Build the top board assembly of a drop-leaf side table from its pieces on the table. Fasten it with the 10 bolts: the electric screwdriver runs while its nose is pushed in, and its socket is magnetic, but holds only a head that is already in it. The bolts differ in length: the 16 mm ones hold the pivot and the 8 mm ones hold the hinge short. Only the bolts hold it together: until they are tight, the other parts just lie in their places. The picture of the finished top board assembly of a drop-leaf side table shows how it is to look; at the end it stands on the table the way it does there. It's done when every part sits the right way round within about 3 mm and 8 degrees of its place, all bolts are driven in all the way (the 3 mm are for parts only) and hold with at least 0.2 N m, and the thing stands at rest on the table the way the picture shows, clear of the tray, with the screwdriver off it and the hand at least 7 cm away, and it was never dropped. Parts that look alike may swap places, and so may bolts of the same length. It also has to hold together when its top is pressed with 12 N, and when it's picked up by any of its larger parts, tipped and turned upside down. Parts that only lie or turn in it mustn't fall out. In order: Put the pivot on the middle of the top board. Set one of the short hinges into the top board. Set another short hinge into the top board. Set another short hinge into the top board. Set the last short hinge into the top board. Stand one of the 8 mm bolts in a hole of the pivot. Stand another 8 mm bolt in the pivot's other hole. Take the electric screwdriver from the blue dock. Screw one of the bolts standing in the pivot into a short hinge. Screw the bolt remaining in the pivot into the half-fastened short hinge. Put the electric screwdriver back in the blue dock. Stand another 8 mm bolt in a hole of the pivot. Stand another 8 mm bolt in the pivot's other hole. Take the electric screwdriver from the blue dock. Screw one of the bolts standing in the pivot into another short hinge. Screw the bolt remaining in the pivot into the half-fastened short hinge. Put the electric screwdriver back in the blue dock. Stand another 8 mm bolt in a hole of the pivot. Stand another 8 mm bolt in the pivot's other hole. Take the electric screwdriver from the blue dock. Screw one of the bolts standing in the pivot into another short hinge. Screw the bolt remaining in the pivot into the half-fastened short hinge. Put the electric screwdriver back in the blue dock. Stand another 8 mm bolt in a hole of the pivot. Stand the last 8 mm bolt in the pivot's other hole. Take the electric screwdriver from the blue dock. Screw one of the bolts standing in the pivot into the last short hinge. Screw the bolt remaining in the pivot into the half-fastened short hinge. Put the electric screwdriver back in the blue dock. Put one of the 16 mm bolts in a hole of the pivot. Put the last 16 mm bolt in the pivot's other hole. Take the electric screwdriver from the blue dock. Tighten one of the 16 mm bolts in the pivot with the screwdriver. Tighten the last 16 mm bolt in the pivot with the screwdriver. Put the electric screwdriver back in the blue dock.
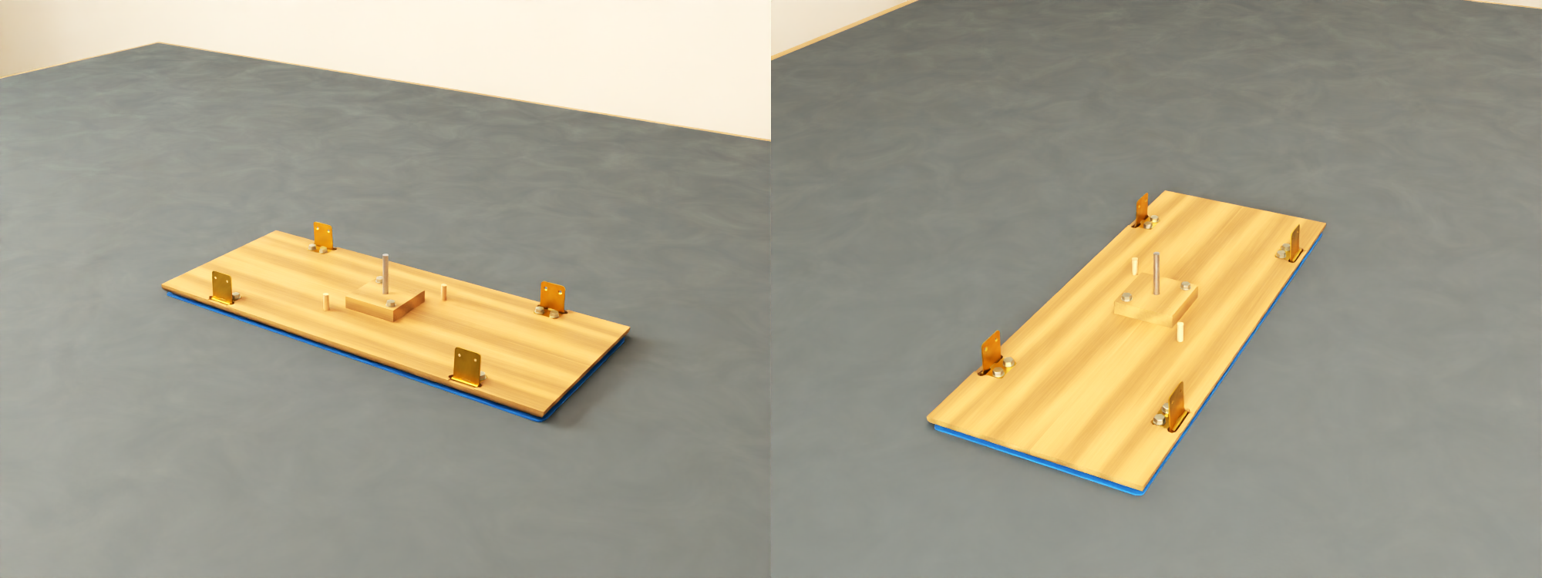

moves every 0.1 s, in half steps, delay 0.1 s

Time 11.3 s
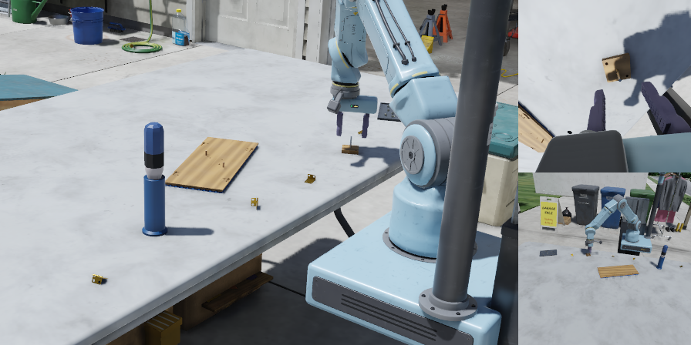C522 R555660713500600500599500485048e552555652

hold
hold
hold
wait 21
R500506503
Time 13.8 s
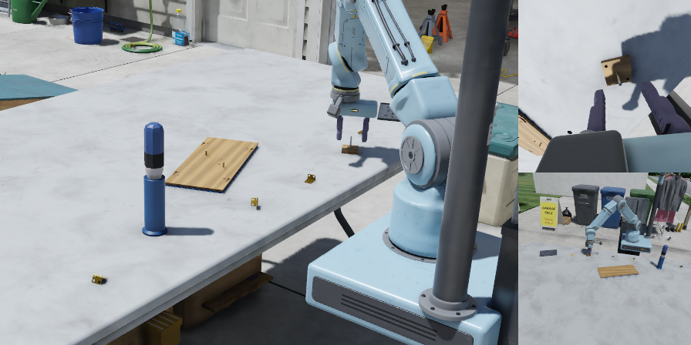C522 R555662713500600500599500485048e552556652

R501518510
R502528514
R503528511
R501520507
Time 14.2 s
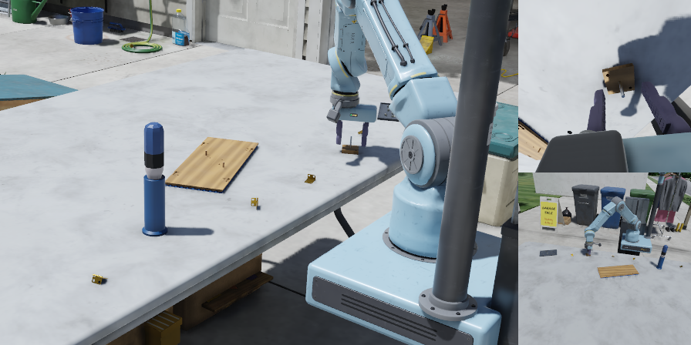C522 R555666715500600500599500485048e552558655

R501510504
hold
hold
hold
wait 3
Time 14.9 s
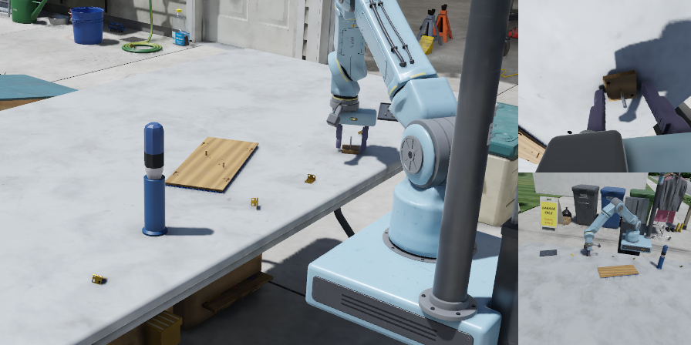C522 R555668715500600500599500485048e552561656

R500502500
R500506500
R500510503
R500512503
R500512503
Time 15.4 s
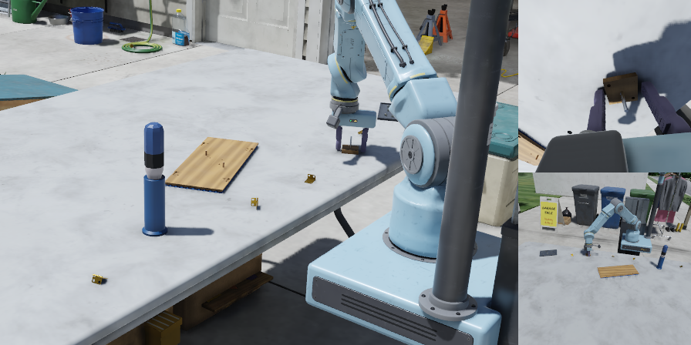C522 R555669716500600500599500485048e552561657

R501510501
R500500500
hold
hold
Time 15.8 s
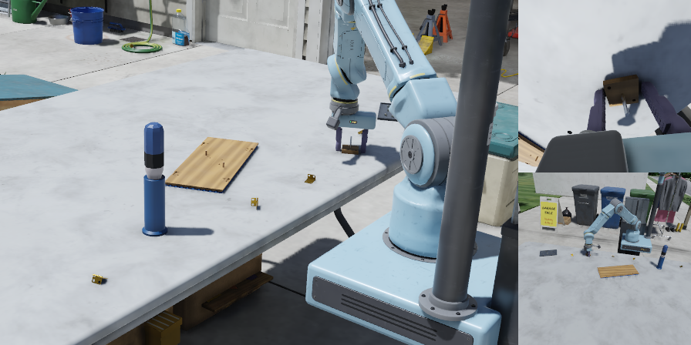C522 R555670716500600500599500485048e552562657

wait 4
R500500500500500500484
hold
R503500500
hold
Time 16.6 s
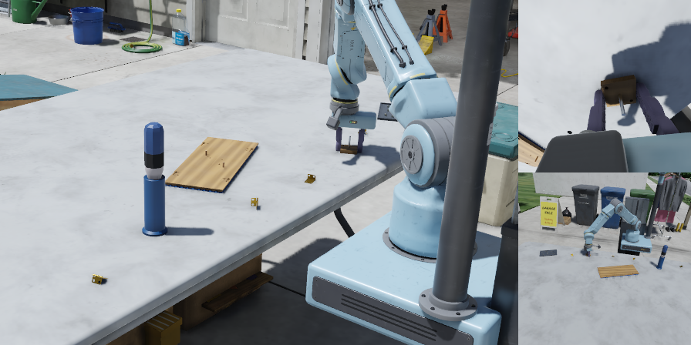C522 R555670716500600500599500485039e552562657

hold
hold
R500502500500500500490
hold
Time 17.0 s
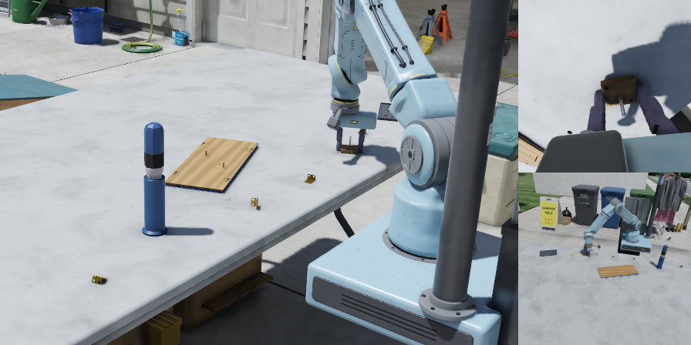C522 R556670716500600500599500485039e552562657

hold
hold
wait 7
R500488500
R499464499500498500500
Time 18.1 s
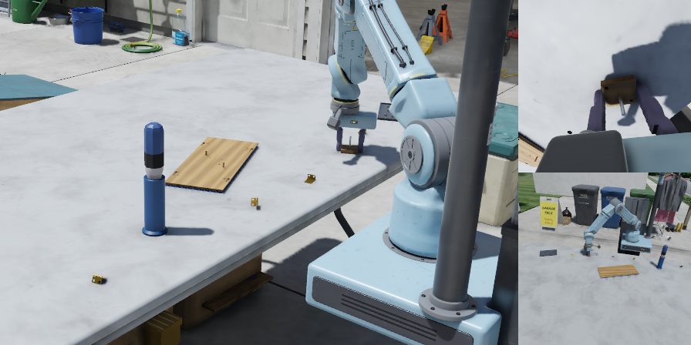C522 R556670716500600500599500485039e552562657

R493438496500490500500
R480424491500480500500
R461432482500472500500
R437458471500466500500
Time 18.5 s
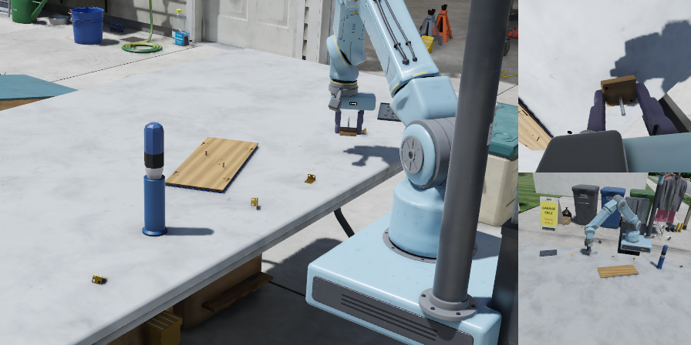C522 R553656714500600500600500496039e553555652

R422482464500462500500
R416494461499458499500
R419496461500456500500
R418498462499456501500
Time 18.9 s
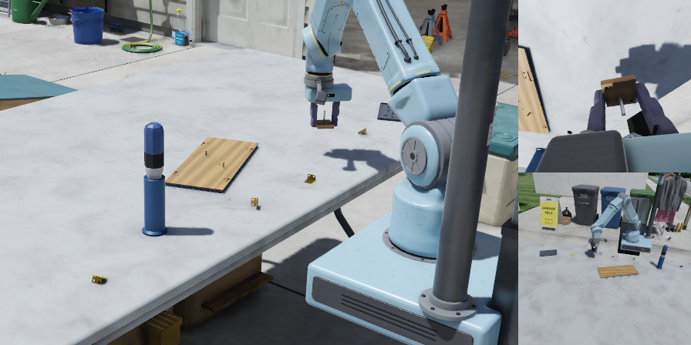C522 R536652706500600500597500526039e548549645

R422496467500456500500
R422498469500454500500
R419500467500452500500
R420502465500454500500
